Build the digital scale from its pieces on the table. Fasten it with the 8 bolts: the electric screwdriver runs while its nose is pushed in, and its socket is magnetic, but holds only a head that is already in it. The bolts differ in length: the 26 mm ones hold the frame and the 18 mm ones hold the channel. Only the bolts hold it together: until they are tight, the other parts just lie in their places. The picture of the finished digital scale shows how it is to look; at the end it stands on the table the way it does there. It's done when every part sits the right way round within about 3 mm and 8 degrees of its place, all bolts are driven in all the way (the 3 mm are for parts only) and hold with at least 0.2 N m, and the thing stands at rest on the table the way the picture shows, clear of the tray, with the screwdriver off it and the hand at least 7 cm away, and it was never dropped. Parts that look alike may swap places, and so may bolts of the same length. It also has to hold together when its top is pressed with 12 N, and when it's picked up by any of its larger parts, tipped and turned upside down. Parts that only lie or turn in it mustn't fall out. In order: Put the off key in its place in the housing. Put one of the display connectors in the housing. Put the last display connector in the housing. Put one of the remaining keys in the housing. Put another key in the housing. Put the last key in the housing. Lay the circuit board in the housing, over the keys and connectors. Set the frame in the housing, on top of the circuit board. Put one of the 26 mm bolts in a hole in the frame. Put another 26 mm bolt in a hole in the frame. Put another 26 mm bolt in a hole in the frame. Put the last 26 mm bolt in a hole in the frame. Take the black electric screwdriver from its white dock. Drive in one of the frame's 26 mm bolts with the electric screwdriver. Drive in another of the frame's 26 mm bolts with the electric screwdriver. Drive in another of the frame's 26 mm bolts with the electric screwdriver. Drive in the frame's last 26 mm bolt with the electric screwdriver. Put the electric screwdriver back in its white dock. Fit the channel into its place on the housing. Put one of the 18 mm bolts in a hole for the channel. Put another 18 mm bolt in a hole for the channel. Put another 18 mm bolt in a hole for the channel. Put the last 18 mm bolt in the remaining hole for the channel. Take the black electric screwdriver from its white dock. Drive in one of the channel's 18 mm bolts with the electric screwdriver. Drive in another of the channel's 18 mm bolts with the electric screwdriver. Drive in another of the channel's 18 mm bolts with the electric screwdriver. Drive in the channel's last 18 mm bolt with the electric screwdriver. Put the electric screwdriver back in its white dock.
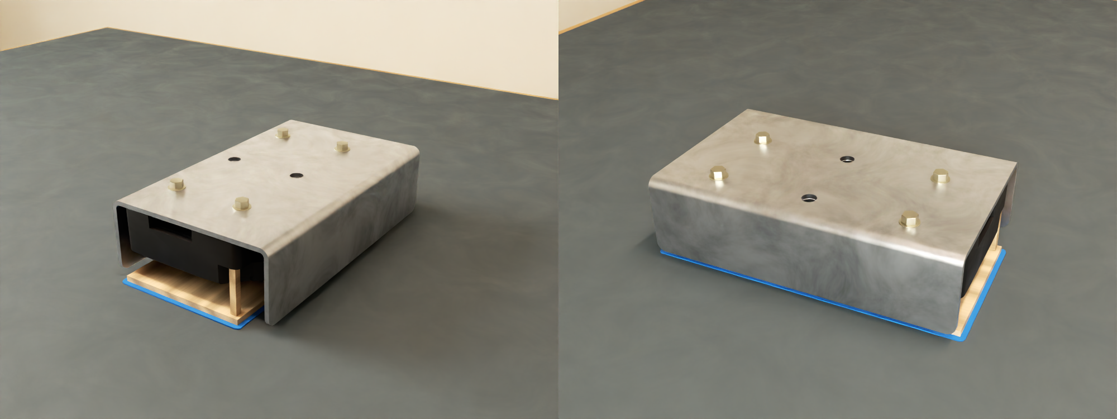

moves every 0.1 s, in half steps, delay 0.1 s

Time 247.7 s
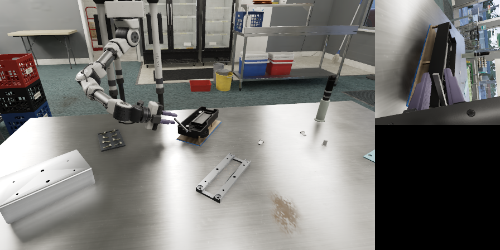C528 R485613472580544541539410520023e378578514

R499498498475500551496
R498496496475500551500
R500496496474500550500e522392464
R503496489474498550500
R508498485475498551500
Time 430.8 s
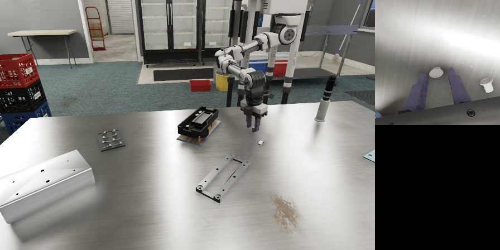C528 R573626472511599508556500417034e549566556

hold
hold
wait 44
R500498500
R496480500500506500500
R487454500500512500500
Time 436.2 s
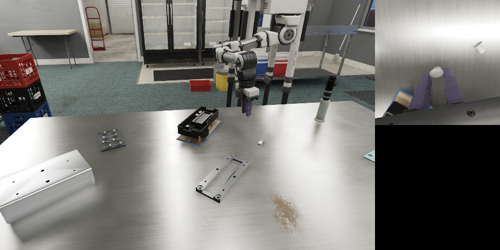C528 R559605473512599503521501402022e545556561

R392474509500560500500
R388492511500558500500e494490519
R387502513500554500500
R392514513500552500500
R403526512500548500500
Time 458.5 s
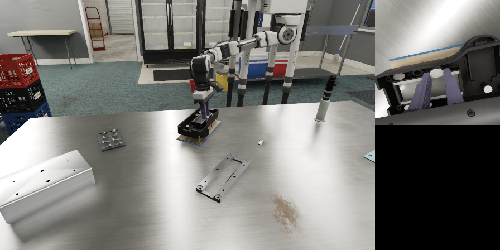C528 R520615477513599495454501411022e545559565

R502510499
R500510500
R500508500
R499508498
hold
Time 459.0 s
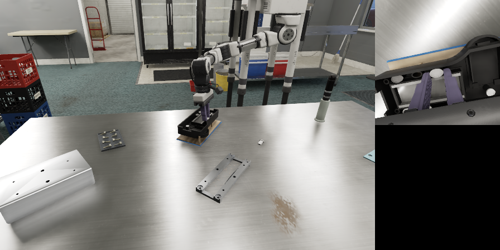C528 R520617477513599495454501411022e545560565

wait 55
R500500500500500500506
hold
hold
hold
hold
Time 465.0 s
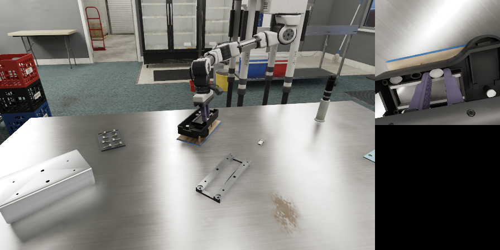C528 R520617477513599495454501411028e545561565

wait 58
R500500500499500498500
R500498500490502485500
R500494500482502469500
R501490502475502457500
R502488499472500451500
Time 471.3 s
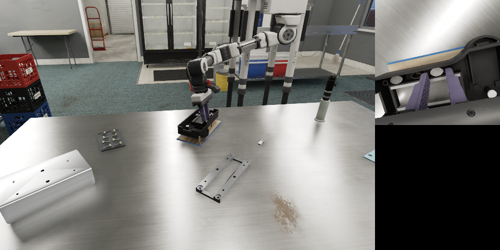C528 R520616477527595486453501412028e546564566

R502490499473500449500
R502490499473500449500
R503492501473502453500
R503492501476502458500
R502496499485500472500
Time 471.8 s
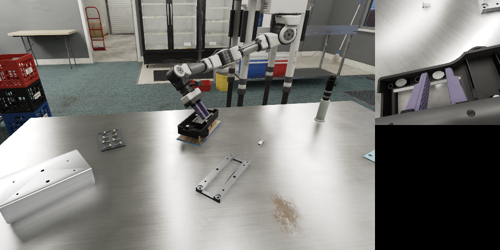C528 R520614477563569465452500412028e549568559

R500498500494500488500
hold
hold
hold
hold
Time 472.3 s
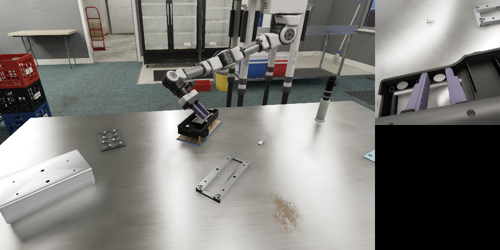C528 R521613477569562462452500412028e550568556

hold
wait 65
Re494486501
Re491476505
Re489474506
R500500500e489476506
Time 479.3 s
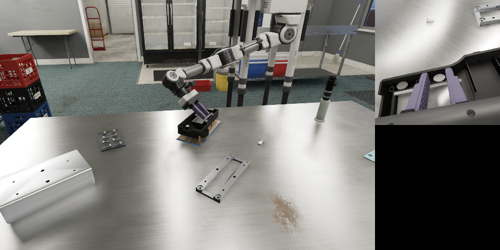C528 R521613477569562462452500412028e548564557

Re490476503
Re492476502
Re493476499
Re493474499
hold
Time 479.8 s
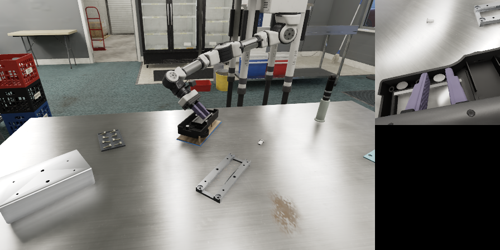C528 R521613477569562462452500412028e547558558

hold
R500500500
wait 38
R503484501498492505500e493480508
R509466504497482515500
R518462509494466528500
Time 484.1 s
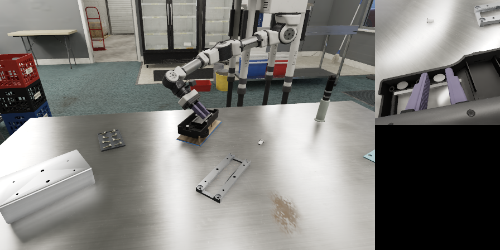C528 R521611477569563464456498410028e545554560

R525472514492452536506
R528482515490444537500
R528486515492440536500
R527490513492436533500e497458495
R522492511493434531500
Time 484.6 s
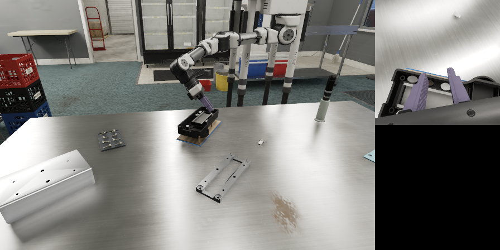C528 R528605481557581488503483401034e543543563

R519492510492434529500
R515492508492434529500
R513496507493434526500e503466492
R512498505495432525500
R510498502496430522500
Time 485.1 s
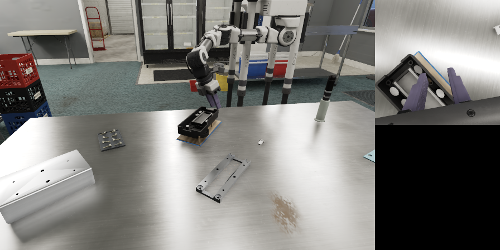C528 R532604483534593510562486423034e543534561

R507500501496430522500e503474492
R505496497496430522500
R506496495498430522500
R508502489499428521500e505478488
R508500485501428520500
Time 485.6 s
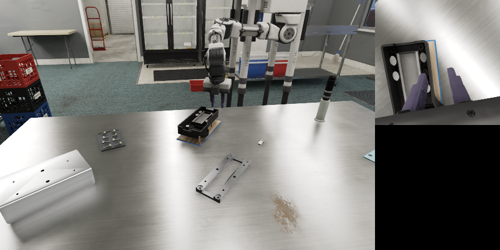C528 R534603483505598520597500476034e544528559

R510500484501428520500
R512498480502428517500e506478490
R513498477503428519500
R516498474504430521500
R518500470504430521500e509478486
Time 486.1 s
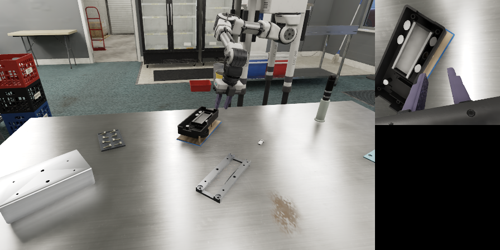C528 R537603478476596515590517540034e546523556

R522504468506430520500
R525504467507428521500
R531506464507428521500e510482481
R535508464508430523500
R539512462508432525500
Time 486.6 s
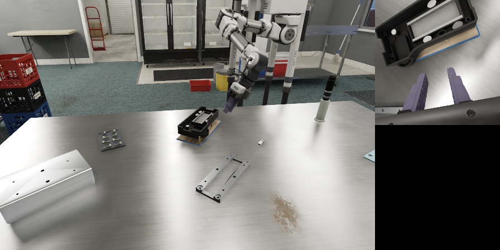C528 R543604469454589496544527586034e548518551

R543516462507432526500
R549518461508432528500e514490470
R556522464506434529500
R559528462507434530500
R563536465505436531500
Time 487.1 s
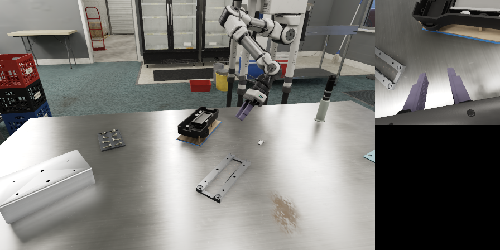C528 R556609459443576470480523595034e552517543

R568540467504436534500
R572540469505440536500
R569540469503444537500e515548456
R552540475501460529500
R530540489499478516500e502556486
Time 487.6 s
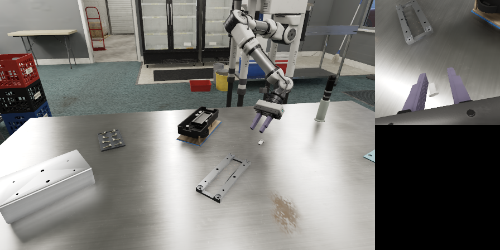C528 R573620451446561442429504571034e556526531

R512526496499490507500
R504512500
hold
hold
hold
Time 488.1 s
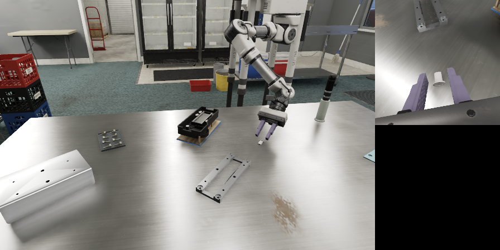C528 R576624450447558438425501566034e556531531

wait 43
R498500501510500493500
R497502499524500481500
R497502499534500471500
R500502500539500466500
R503502501541500465500
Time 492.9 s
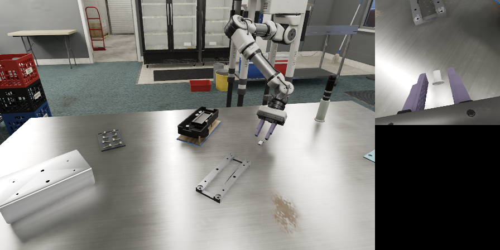C528 R576625450456575450425500566034e556522533

R502502499542500464500e506472499
R500504500541500463500
R499502498541500463500
R500504500541500463500
R502504499541500463500
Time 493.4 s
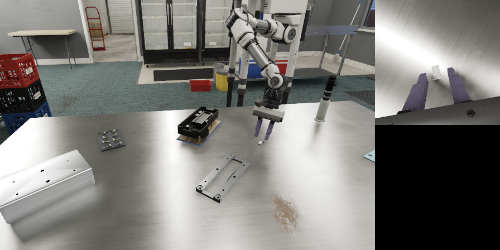C528 R576625449484597482425500566034e557522531

R501504502542500464500
R503504501542500464500
R503504501541500463500
R501504502541500463500
R500502500539498466500
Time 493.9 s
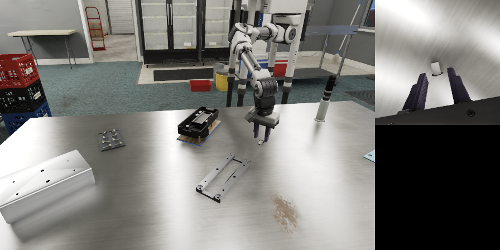C528 R576626449517597519425500566034e563539521

R502502499534498471500
R500502500526500480500
R500500500512500489500
R498498501504500498500
hold
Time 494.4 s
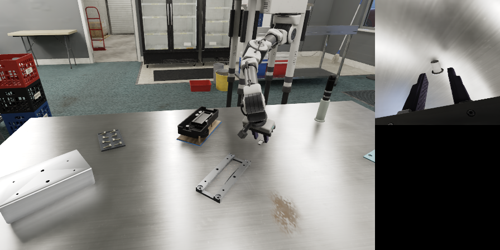C528 R576626449535585539424501565034e576550510

hold
hold
hold
hold
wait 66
R500490500495500503500
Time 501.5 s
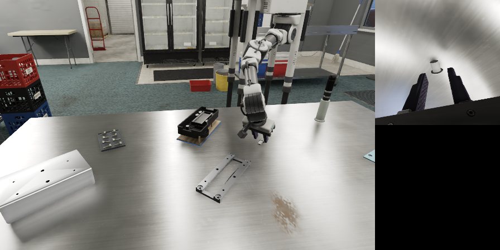C528 R576626449534585539424500565034e576550510

R500472500489500510500e458452528
R498468501479500520500
R498478501467500528500
R498490501461502534500
R500494500459500535500e456424559
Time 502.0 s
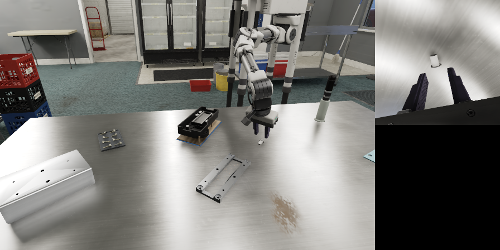C528 R576621449516597520425499566034e562534523

R502498499458500536500
R500500500458500536500
R501502502459500535500
R503500501459500535500e495456525
R503500501459500535500e495476521
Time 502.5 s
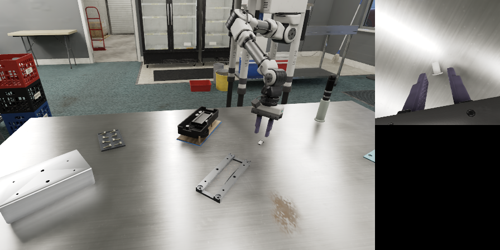C528 R576621450484597483425499566034e557518533

R501500502459500535500e488506520
R500498500458500536500e485526515
R499500498458500536500
R500500496458500536500
R501502497459500537500
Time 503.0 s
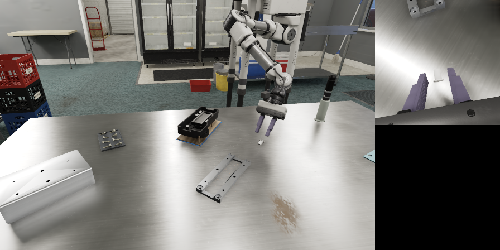C528 R576621450457576451425500566034e555523535

R504508498464500530500
R504520498476500519500
R499522498489500510500
hold
R500502500
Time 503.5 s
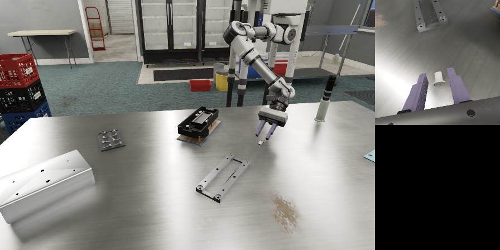C528 R576624450446558439425500566034e555533532

R501500502500500500500
hold
hold
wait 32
R499506498
R499514498
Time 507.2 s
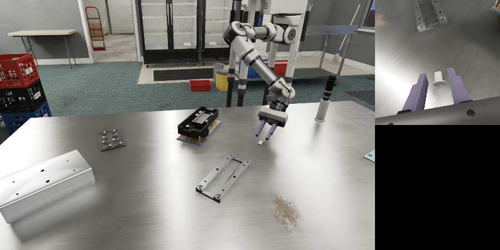C528 R576625450446558439425500566034e556533532

R501518497
R499514498
R499510498498498501500
R500508500498498501485
hold
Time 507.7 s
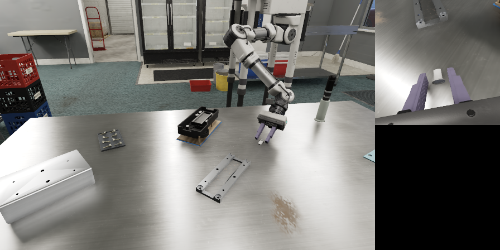C528 R576628449447557438424500565034e556536531

hold
hold
hold
hold
hold
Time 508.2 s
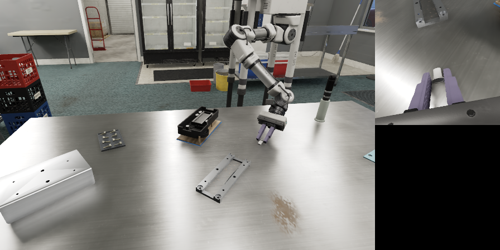C528 R576628449446557438424500565022e556536531

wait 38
R500496500501502497500
R500482500498506488500
R500470500493512474500
R498476501489522456500
R497490499487530444500
R497498499487536437500
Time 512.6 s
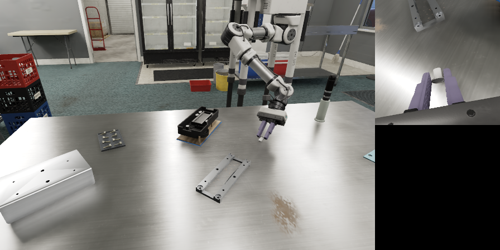C528 R576624449453565440435520573022e551536540

R497498499489538436500
R498498501492538437500
R497500499494540440500e485528544
R497500499496542441500
R498502501500544439500
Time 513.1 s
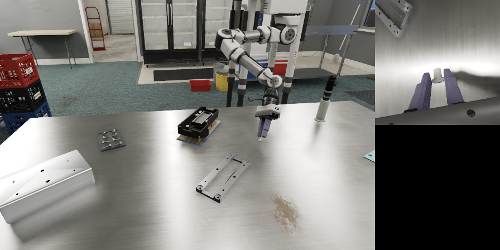C528 R576623449475581447485551585022e546544553

R498502501503546440500
R497500499506546443500
R500500500510548445500
R501500502512548444500e503530510
R499502503514548445500
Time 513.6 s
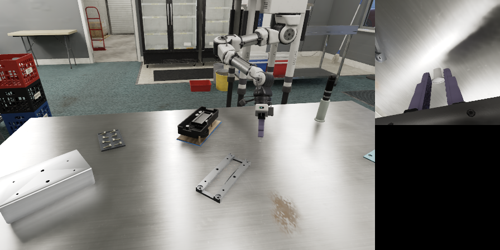C528 R575623449500590457546538580022e545553558

R496502502516548449500
R498502501519544454500
R500500500516536462500
R500504500510522477500
R500510500506510490500
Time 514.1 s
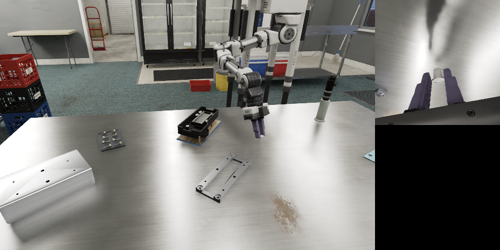C528 R575624450523591466581501558022e547560558

R500512500
R502512499
R500508500
R500506500500500500512
hold
